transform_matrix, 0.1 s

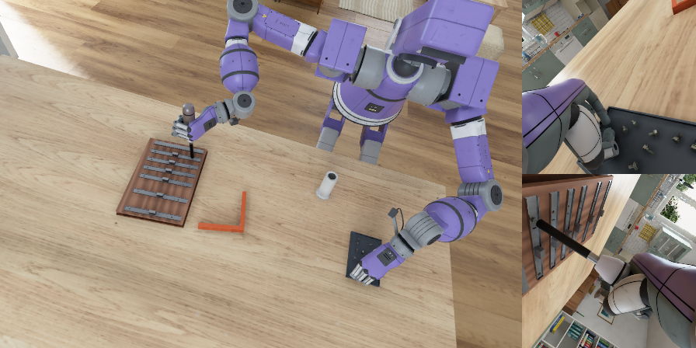R 400 -600 159, 3 -99 -14, 99 4 -10, 0, tips 36 63 103, 20 36 70, 5 35 69, -9 32 64. L 600 44 0, 10 -9 -99, -75 65 -13, 1, tips 17 -35 106, 18 -59 108, 6 -44 74, -10 -40 66. Base. Camera 1021 -255 902, -59 -5 -81, -26 96 13
right matrix: -0.101 0.995 0.027 0.400 0.135 0.040 -0.990 -0.600 -0.986 -0.097 -0.138 0.159; gripper: 0.000; thumb: 0.036 0.063 0.103; index: 0.020 0.036 0.070; middle: 0.005 0.035 0.069; ring: -0.009 0.032 0.064
left matrix: -0.652 -0.752 0.098 0.600 -0.759 0.646 -0.088 0.044 0.003 -0.132 -0.991 0.000; gripper: 0.001; thumb: 0.017 -0.035 0.106; index: 0.018 -0.059 0.108; middle: 0.006 -0.044 0.074; ring: -0.010 -0.040 0.066
base: 0.000 0.000 0.000

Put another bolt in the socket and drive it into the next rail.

right matrix: -0.101 0.995 0.027 0.400 0.141 0.041 -0.989 -0.600 -0.985 -0.096 -0.144 0.160; thumb: 0.035 0.066 0.101; index: 0.021 0.046 0.056; middle: 0.006 0.043 0.058; ring: -0.010 0.041 0.053
left matrix: -0.651 -0.752 0.098 0.600 -0.759 0.645 -0.088 0.046 0.003 -0.132 -0.991 -0.001; thumb: 0.017 -0.036 0.107; index: 0.018 -0.057 0.108
